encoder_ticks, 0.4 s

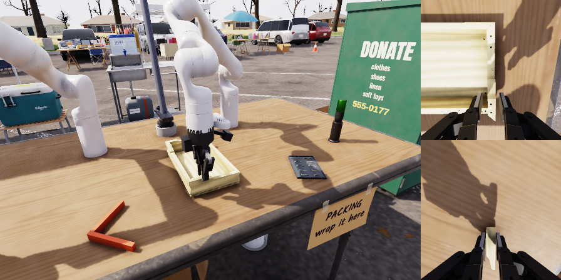R joints -31 51 26 84 -26 51 89, 450 -720 41, 1 0 -100, 41 -91 0, 15. L joints 56 54 41 75 -35 64 -101, 528 -14 83, 0 0 -100, 100 -3 0, 29. Camera 1073 -218 460, -83 35 -43, 41 91 -4
1694,2626,2339,3005,1747,2625,3063,15,2690,2657,2511,2902,1645,2778,901,29

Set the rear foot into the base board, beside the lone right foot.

1743,2577,2359,3039,1747,2676,3015,0,2657,2544,2444,2997,1674,2716,1044,29
